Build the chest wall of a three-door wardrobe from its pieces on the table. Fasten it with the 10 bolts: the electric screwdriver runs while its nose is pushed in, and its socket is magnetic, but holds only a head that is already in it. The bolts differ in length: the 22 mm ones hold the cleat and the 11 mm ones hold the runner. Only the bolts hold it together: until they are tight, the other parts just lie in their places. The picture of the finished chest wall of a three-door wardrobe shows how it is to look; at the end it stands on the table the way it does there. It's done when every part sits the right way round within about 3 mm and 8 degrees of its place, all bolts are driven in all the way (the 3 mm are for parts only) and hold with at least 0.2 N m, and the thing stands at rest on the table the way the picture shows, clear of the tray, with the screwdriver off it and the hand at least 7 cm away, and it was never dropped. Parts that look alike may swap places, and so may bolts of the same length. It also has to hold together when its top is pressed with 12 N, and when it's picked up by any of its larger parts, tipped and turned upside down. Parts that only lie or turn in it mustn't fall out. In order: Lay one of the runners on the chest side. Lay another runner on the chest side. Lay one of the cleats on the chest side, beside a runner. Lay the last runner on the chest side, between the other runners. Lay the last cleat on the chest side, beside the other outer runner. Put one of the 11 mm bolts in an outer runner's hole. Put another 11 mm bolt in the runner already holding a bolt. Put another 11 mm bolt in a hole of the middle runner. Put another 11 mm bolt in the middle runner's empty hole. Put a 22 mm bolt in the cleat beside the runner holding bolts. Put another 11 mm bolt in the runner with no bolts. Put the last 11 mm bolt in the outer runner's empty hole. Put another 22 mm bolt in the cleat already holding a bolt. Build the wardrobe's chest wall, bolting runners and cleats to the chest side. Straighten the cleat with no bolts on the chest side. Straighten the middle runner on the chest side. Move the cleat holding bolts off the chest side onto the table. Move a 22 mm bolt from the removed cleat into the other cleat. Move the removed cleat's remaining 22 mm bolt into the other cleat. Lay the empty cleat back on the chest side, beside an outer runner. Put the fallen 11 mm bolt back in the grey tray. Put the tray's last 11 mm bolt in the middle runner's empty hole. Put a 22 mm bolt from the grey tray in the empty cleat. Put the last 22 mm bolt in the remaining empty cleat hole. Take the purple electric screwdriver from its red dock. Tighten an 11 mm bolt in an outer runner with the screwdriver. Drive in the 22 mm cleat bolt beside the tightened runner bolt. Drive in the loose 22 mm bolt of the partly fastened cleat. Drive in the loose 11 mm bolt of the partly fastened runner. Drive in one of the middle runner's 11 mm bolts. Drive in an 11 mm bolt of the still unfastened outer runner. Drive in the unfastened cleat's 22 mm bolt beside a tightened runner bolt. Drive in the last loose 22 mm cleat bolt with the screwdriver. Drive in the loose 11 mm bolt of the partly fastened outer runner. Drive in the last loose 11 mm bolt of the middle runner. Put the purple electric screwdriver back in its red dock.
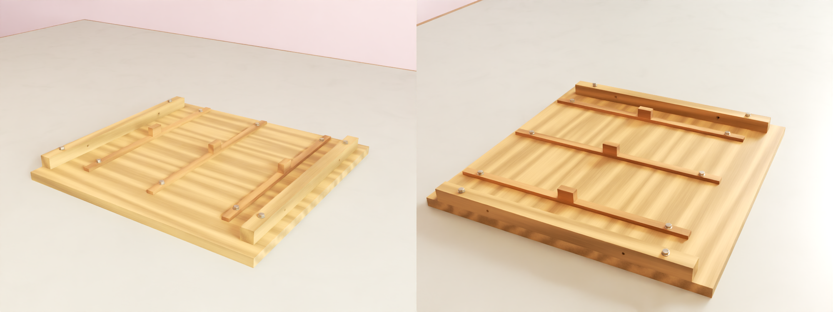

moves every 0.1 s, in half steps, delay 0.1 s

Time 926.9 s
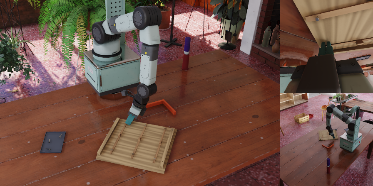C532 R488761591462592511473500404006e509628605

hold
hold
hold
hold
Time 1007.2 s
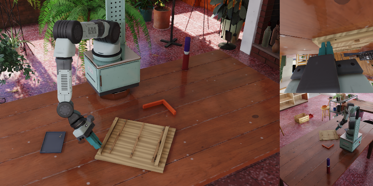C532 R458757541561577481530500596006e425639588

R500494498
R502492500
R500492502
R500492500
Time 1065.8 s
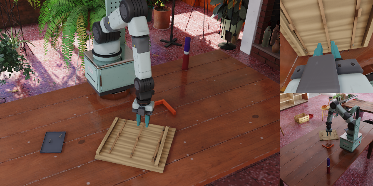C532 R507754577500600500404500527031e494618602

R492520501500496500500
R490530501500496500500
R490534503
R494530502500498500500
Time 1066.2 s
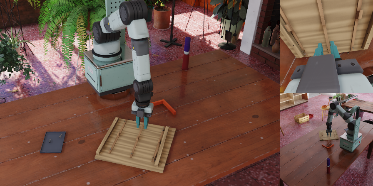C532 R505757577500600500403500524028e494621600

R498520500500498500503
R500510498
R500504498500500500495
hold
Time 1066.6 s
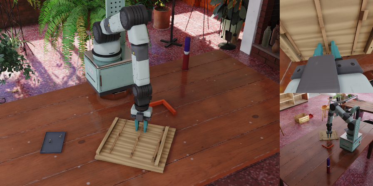C532 R505762578500600500403500523031e495625597

R500500500500500500469
hold
hold
hold
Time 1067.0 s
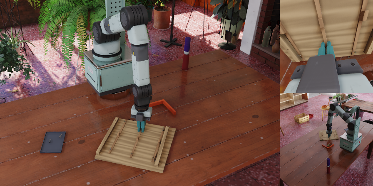C532 R505762578500600500403500523008e495625597

hold
hold
hold
hold
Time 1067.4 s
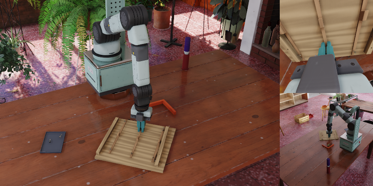C532 R505762578500600500403500524008e495625597

hold
hold
hold
hold
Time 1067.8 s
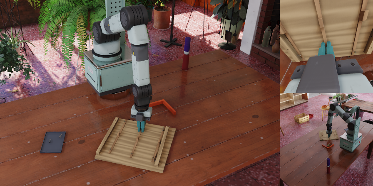C532 R505762578500600500403500524008e495625597

hold
hold
R500498500502500500500
R500496500
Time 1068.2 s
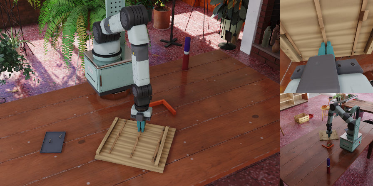C532 R505762578500600500403500524008e495625597

R498496500502500500500
R500498500502500500500
R502498500502502500500
R504500500500504500500
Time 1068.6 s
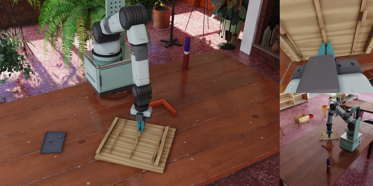C532 R504762578500600502403500524008e494625597

R504500500500504500500
R504500500500504500500
R504500500
hold
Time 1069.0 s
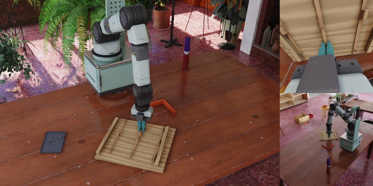C532 R505762577500600502403500526008e494625597

R502500500500502500500
hold
hold
hold
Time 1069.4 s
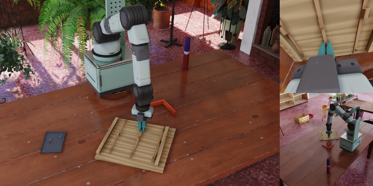C532 R506762577500600502404500527008e494625597

hold
hold
hold
hold
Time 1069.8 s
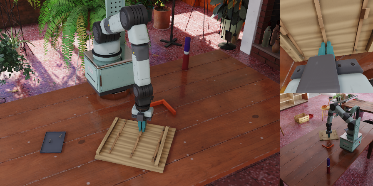C532 R506762577500600502404500527008e494625597

R500502502
hold
R500504502
hold
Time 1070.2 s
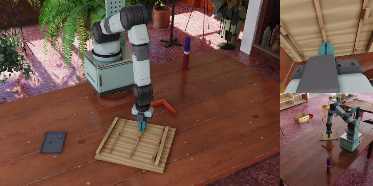C532 R506762577500600501404500527008e495625597

R500504502
hold
hold
hold
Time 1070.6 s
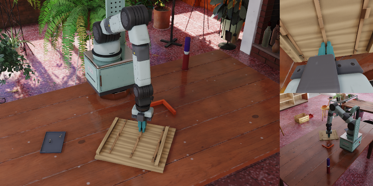C532 R506762577500600501404500527008e495625597

hold
hold
hold
hold
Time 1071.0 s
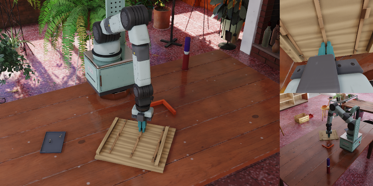C532 R506762577500600501404500527008e495625597

hold
hold
hold
hold
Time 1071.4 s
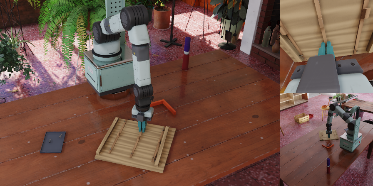C532 R506762577500600501404500527008e495625597

hold
hold
hold
R500502500502500500518
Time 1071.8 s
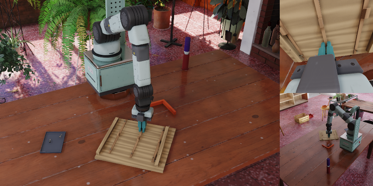C532 R506762577500600501404500527008e495625597

hold
hold
hold
R502500500
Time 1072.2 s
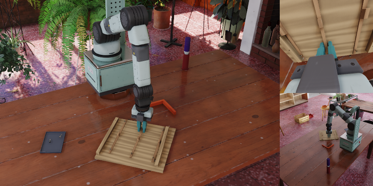C532 R505762578500600502404499527023e495625597

hold
R500496500
R500488498
R500476498498498500503
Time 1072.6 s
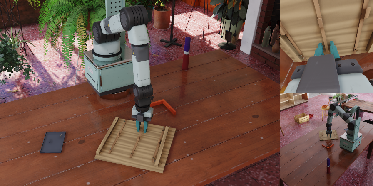C532 R506762578500600502404500527026e494625597

R500464498
R500462500498496500503
R498472500498496500500
R500484500
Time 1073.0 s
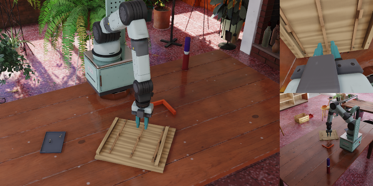C532 R506756577500600501403500525030e493620600

hold
hold
hold
hold
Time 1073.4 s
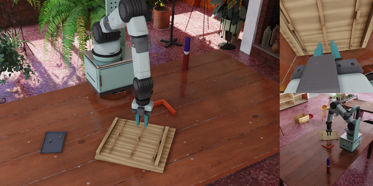C532 R506754577500600500403500524030e493618601

hold
hold
hold
hold
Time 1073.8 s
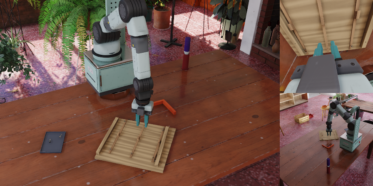C532 R506754577500600500403500524030e493618601

hold
hold
hold
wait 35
R504498496
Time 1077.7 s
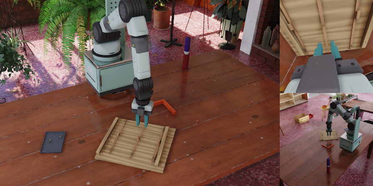C532 R506754577500600500403500524030e493618601

R507494487500498500503
R518488473
R531482454500500500495
R544482437
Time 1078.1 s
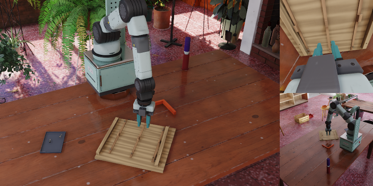C532 R508752573500600500403500523033e493618602

R553484422500500500491
R558492416
R558502418
R551510426
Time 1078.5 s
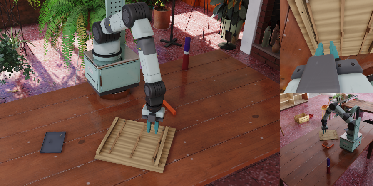C532 R519749557500600500403500524024e497623600

R542514439
R531516454
R518512471
R509506483
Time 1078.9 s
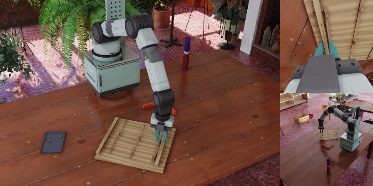C532 R527752545500600500403499524024e500634595

hold
hold
hold
hold
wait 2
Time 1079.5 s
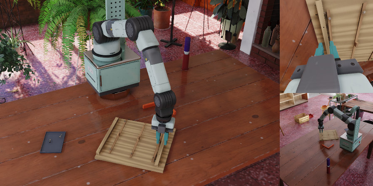C532 R528752544500600500403500524024e501636595

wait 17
R500502500
R498510500
R496520502
R498526502500502500500
R500524502
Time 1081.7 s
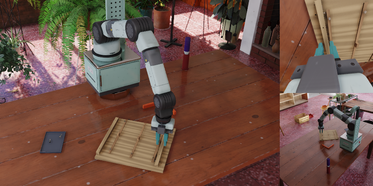C532 R527755544500600500403500524024e501637594

R500514502
hold
R500500500
hold
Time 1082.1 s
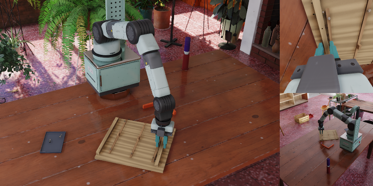C532 R527758545500600500403500525024e501639593

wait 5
R500502500
R500504500
R500504500
R500504500
R500504500
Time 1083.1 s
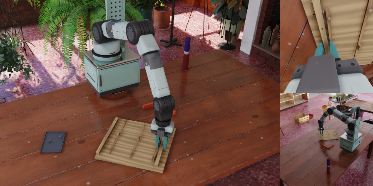C532 R527758545500600500403500525024e501640593

R500504500
R500504500
R500504500
R500504500
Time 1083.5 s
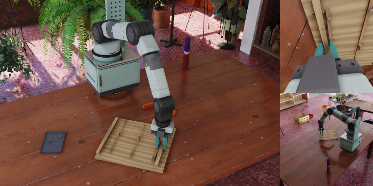C532 R527759545500600500403500525024e501640593

R500504500
R500504500
R500504500
R500504500
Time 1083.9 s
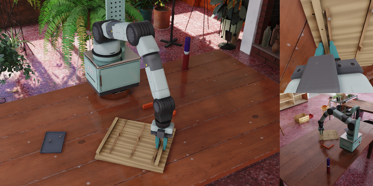C532 R527760544500600500403500525024e502641593

R500504500
R500504500
hold
hold
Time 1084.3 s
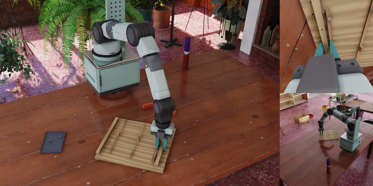C532 R527761544500600500403500525024e502642593

hold
hold
Re515500509
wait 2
R500500500500500502476
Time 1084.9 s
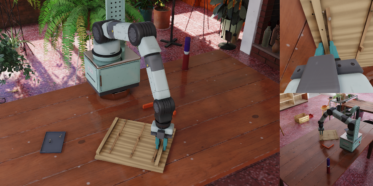C532 R527761544500600500403500525024e504642594

R500500500
hold
hold
hold
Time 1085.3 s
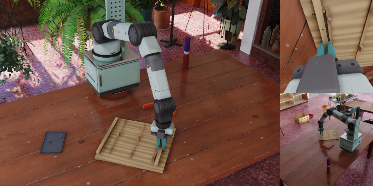C532 R527761544499600500403499524014e504642594

hold
hold
hold
hold
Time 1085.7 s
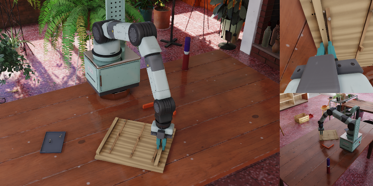C532 R527761544499600500403499524014e504642594

hold
hold
hold
hold
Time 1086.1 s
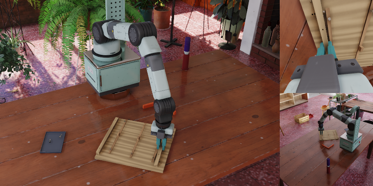C532 R527761544499600500403499524014e504642594

hold
hold
hold
hold
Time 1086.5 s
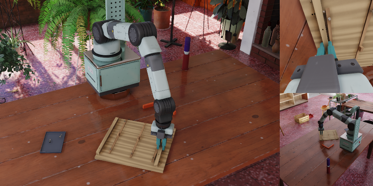C532 R527761544499600500403499524014e504642594

hold
hold
hold
hold
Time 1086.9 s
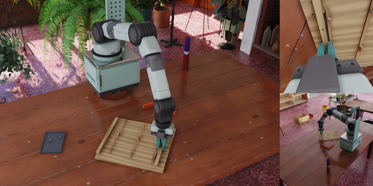C532 R527761544499600500403499524014e504642594

hold
hold
hold
hold
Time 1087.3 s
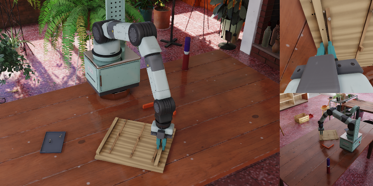C532 R527761544499600500403499524014e504642594

hold
R500498500
R500490500
R502476504
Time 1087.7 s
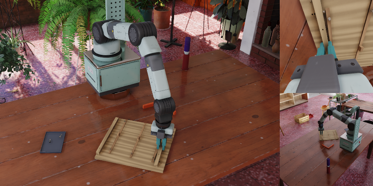C532 R527761545499600500403499524014e504642594

R507456516500498500500
R518448533500496500500
R534456556500492500500
R547470575500488500500
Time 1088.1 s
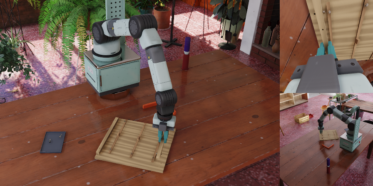C532 R530752549499600500403499523014e504635598

R552484583500486500500
R554494584500486500500
R554498586502486500500
R554500590502484500500
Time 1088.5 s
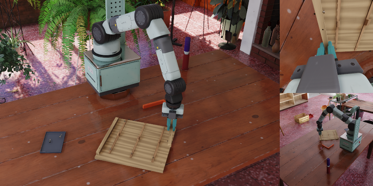C532 R541749567499600499401500513014e511627607

R555506592500486500500
R553512593500486500500
R550514589500486500500
R550516587500486500500
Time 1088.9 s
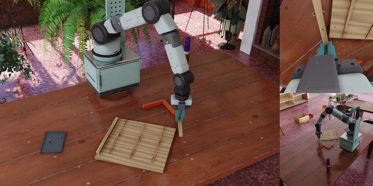C532 R552751586500600500400500502014e519625617

R552520591500486500500
R548524585500488500500
R541532571502490500500
R530536550502492500500
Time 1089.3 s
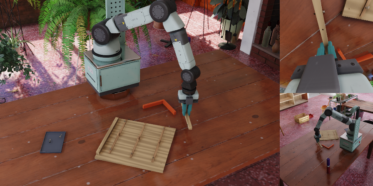C532 R563755604500600499400499493014e527626628

R516534529
R507524512
R500514502
hold
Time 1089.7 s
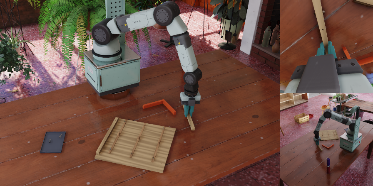C532 R566762609499600500400499490014e532632631

hold
hold
hold
R500500500
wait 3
R500502500
R500504500
hold
